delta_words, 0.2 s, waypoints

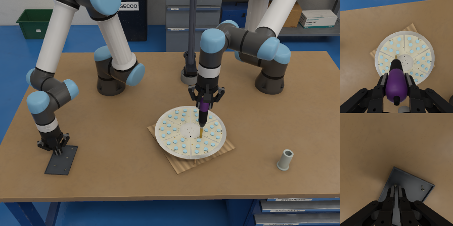R -466 1006 793, -1 100 0, 93 0 37, 6. L 136 786 845, -1 100 0, -100 -1 9, 35. Camera 1034, 0 70 71, 100 0 0

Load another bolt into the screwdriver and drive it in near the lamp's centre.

R away 1 open 2 L up 4 tipaway 0 close 10
